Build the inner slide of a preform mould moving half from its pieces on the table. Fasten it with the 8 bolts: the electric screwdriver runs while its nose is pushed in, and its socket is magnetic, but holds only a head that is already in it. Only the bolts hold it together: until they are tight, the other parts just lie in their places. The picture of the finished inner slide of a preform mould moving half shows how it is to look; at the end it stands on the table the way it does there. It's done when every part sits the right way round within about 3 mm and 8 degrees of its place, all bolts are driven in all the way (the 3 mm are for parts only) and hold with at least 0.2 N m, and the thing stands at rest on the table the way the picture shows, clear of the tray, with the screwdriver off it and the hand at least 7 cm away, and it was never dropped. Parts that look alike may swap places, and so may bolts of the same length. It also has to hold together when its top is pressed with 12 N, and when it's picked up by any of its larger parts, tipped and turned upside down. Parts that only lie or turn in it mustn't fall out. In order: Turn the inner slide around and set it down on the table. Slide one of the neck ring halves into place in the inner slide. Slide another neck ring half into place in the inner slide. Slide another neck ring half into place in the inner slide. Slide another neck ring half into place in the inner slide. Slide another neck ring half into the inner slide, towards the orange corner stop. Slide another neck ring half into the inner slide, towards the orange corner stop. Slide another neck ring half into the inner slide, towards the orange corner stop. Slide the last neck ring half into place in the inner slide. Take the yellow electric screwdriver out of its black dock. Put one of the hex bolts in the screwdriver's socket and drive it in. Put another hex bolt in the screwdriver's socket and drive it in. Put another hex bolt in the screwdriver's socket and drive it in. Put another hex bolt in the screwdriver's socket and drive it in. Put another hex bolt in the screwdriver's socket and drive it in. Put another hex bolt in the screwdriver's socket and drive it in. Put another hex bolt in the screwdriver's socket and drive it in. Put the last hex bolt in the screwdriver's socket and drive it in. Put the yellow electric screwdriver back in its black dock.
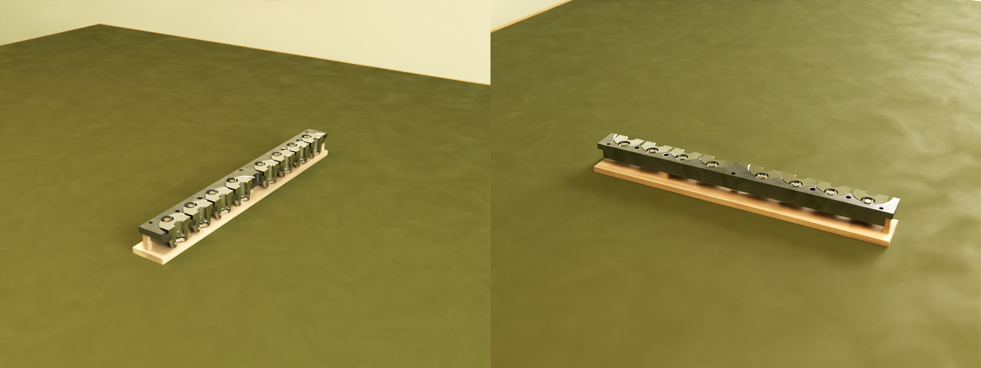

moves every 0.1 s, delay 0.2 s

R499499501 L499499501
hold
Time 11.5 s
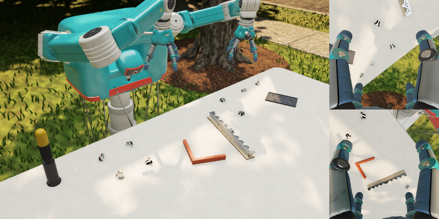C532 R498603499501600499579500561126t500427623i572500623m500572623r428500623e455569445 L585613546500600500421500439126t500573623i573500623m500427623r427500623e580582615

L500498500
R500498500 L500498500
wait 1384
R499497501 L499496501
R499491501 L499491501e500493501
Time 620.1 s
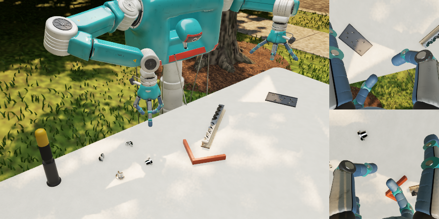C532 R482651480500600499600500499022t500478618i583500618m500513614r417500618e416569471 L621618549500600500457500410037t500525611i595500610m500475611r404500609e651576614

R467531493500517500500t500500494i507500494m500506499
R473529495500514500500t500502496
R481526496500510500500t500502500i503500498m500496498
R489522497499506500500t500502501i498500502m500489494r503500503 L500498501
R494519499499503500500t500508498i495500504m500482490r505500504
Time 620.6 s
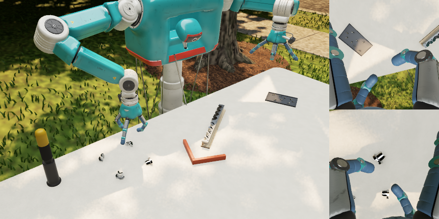C532 R467668476500600500596500472042t500471612i596500609m500526611r404500609e409571477 L621618549501600500457500410037t500525611i595500610m500475611r404500609e651576614

R498514500t500496501i498500502m500502501r501500501
R499509500t500501498i502500498r498500498
R500504500
hold
Ri503500498
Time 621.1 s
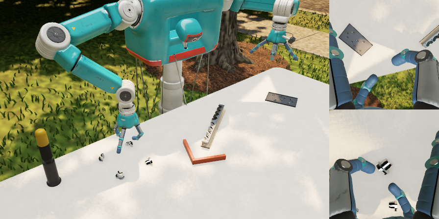C532 R466675476500600499595500469036t500473612i595500610m500523610r405500609e410576477 L621618549501600500457500410037t500525611i595500610m500475611r404500609e651576614

hold
hold
Ri501500499
hold
hold
hold
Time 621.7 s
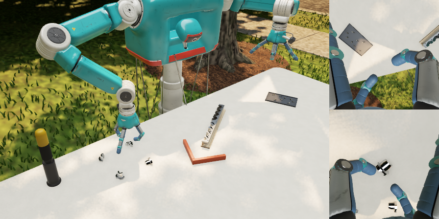C532 R466675476500600499595500469037t500474611i597500608m500525611r404500608e410576477 L621618549501600500457500410037t500525611i595500610m500475611r404500609e651576614

hold
hold
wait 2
R499500500
R499504500
R499509500500501500500
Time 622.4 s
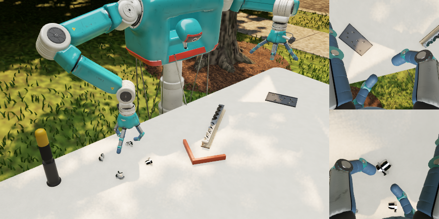C532 R466675476500600499595500469037t500474611i597500608m500525611r404500608e410576477 L621618549501600500457500410037t500525611i595500610m500475611r404500609e651576614

R498510499e504505498
R498510499t500501500
R499508499500500499500
R499507501m500499500
R499505500500500500500
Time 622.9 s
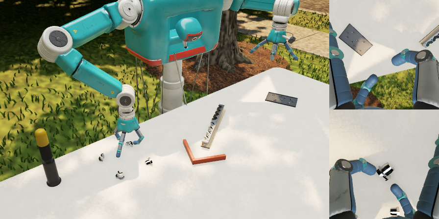C532 R465681476500600499595500468037t500475611i597500608m500525611r404500608e411580476 L621618549500600500457500410037t500525611i595500610m500475611r404500609e651575614

R500504500
hold
hold
hold
Rt500505500m500495500
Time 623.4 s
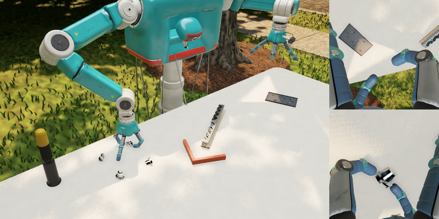C532 R465684475500600500595500468036t500475611i597500608m500524611r404500608e412581476 L621618549500600500457500410037t500525611i595500610m500475611r404500609e651575614

hold
R500499501
Rt500503500
Rt500500499i498500501m500498498r501500501
Ri496500503r504500503
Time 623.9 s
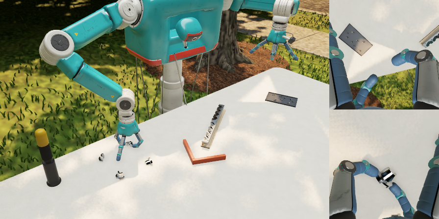C532 R465684475500600499595500468028t500479611i597500608m500521611r404500608e412581476 L621618549501600500457500410037t500525611i595500610m500475611r404500609e651575614

Ri495500504m500498499r504500504
Rt500501500i498500502m500497500r504500504
Ri498500502r504500503
Ri497500502r502500501
Ri497500503
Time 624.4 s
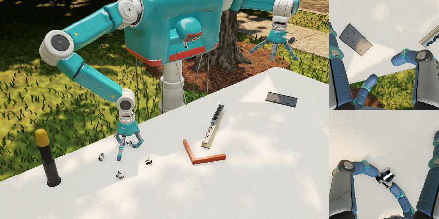C532 R465684476500600499595500468028t500479611i592500611m500520611r407500612e412581476 L621618549501600500457500410037t500525611i595500610m500475611r404500609e651575614

Ri497500502m500498499r502500502
hold
R499497500t500502499i499500501
R500490500i498500501r501500500
R500482501m500497499r499500499
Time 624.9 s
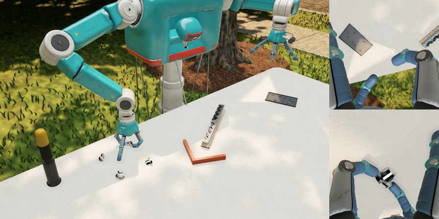C532 R465684476500600500595500468028t500479611i590500613m500520611r409500613e412581476 L621618549501600500457500410037t500525611i595500610m500475611r404500609e651575614

R500471501i499500501
R500466502500501500500i499500500
R504469503500503500500m500497498
R511477505500506500500i499500500
R520486509500511500500
